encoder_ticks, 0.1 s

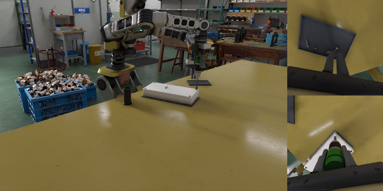R joints 109 11 -115 58 -63 83 -18, 558 -80 195, 0 0 -100, 87 -50 0, 36. L joints 72 45 -85 102 -104 85 5, 436 187 40, 0 -1 -100, -79 -61 0, 10. Torso joints 352. Base. Camera 976 -1280 490, -51 78 -36, 84 54 0
3285,2168,740,2713,1330,2987,1844,36,2866,2560,1082,3211,864,3011,2107,10,352,0,0,2048

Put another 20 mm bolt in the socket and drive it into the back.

3286,2173,738,2725,1326,2981,1849,27,2866,2561,1082,3212,863,3011,2108,10,352,0,0,2048
